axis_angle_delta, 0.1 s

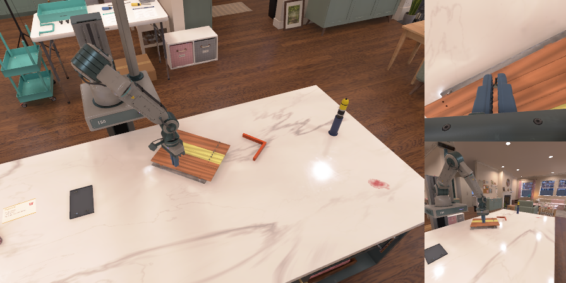R 457 190 83, 8 0 -100, -94 -33 -8, 6. Base. Camera 1300 31 1047, -66 26 -70, 38 92 -1

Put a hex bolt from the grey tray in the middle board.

position: 0.9 5.3 0.4; rotation: 0.86 0.28 0.44 9.6; gripper: 0.0
base: 0.0 0.0 0.0
